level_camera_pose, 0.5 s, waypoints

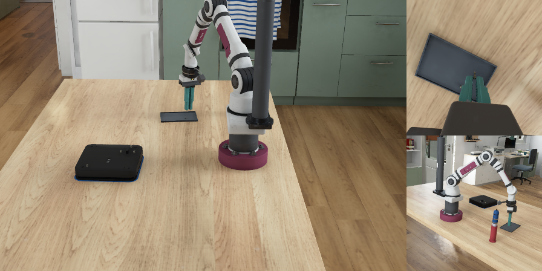R -51 850 2192, -5 100 5, 89 2 46, 6. Camera 893, 0 41 91, 100 -1 0
R487712798495600505589502546006

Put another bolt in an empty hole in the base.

R479708775483598488594520528000
